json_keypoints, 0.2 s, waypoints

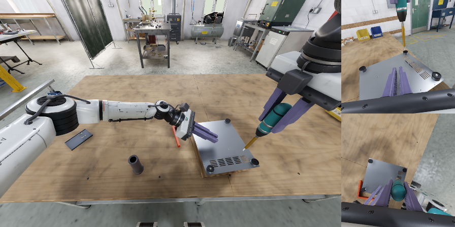R 359 -281 305, 4 -13 -99, -97 -25 -1, 33. L 422 -186 127, -23 -87 -42, -97 26 0, 9. Base. Head 0 45. Camera 152 0 549, 71 0 -71, 0 -100 0
{"right": {"points": [353.8, -265.6, 423.9, 384.5, -274.6, 305.2, 333.3, -288.0, 304.8]}, "left": {"points": [449.7, -81.5, 178.4, 407.6, -182.7, 127.4, 435.7, -190.2, 127.4]}, "base": [0.0, 0.0, 0.000], "head": [0.000, 0.787]}

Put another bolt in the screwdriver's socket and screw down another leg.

{"right": {"points": [342.2, -305.2, 407.8, 356.8, -318.7, 289.1, 337.1, -323.8, 289.0]}, "left": {"points": [452.4, -108.2, 189.9, 413.1, -201.6, 124.0, 441.7, -208.9, 123.9]}, "base": [-0.2, 0.0, 0.000]}
